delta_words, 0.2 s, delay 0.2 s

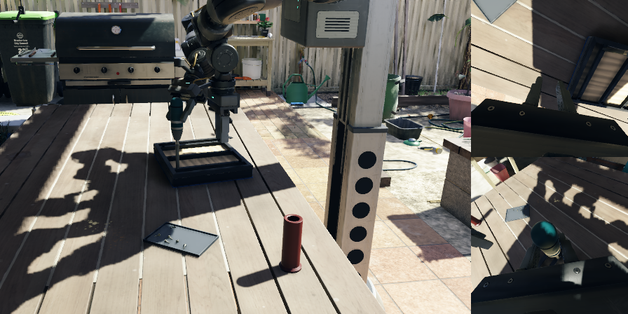R -165 341 1275, -32 63 -71, -91 -1 40, 36. L -30 362 1160, 0 100 0, -35 0 94, 28. Base. Camera 543, 1 34 94, 100 -2 0

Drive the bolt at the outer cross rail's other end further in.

R down 4 away 1 tipaway 0 close 36 L right 0 B500500500
